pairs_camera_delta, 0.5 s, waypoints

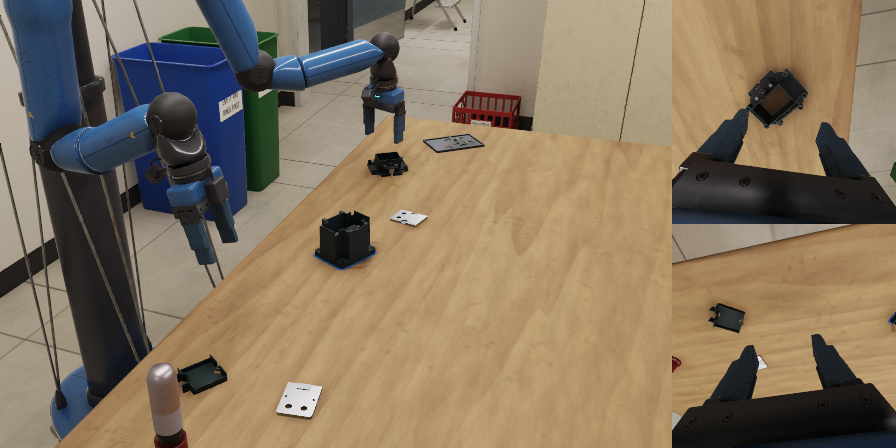R -195 36 1168, 25 90 37, 36 -44 82, 66. L 124 -234 1832, 3 86 51, -75 -31 58, 83. Base. Camera 737, -2 -89 -46

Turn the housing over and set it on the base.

R: position x=+0 y=+0 z=+0 | L: position x=+9 y=+26 z=+2 rotation rx=+2.6 ry=-32.6 rz=-19.3 grip=-6 | base forward=+0 left=+0 turn_left=+0.0
